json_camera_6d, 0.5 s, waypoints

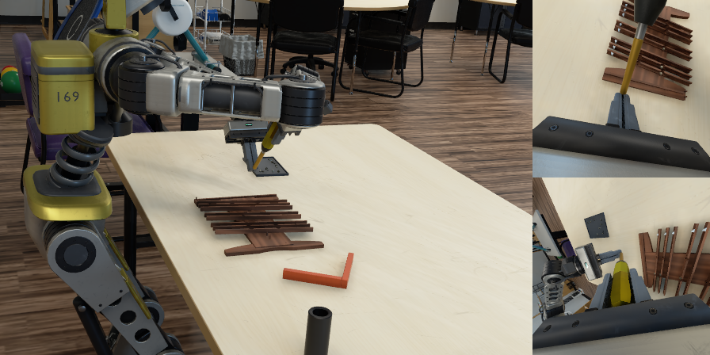R 20 -107 1817, -29 50 82, 23 87 -44, 31. L -36 -29 1965, 16 95 -25, -93 6 -36, 2. Base. Camera 1481, 7 -94 -34
{"right": {"position": [0.020, -0.107, 1.817], "rotation": [0.928, -0.060, 0.367, 0.231, 0.866, -0.443], "gripper": 0.031}, "left": {"position": [-0.036, -0.029, 1.965], "rotation": [0.331, -0.292, -0.897, -0.929, 0.065, -0.364], "gripper": 0.002}, "base": [0.000, 0.000, 0.000]}

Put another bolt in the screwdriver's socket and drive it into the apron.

{"right": {"position": [0.020, -0.108, 1.817], "rotation": [0.927, -0.060, 0.369, 0.234, 0.863, -0.448], "gripper": 0.021}, "left": {"position": [-0.036, -0.029, 1.965], "rotation": [0.332, -0.291, -0.897, -0.929, 0.065, -0.365], "gripper": 0.017}, "base": [-0.001, 0.000, 0.000]}
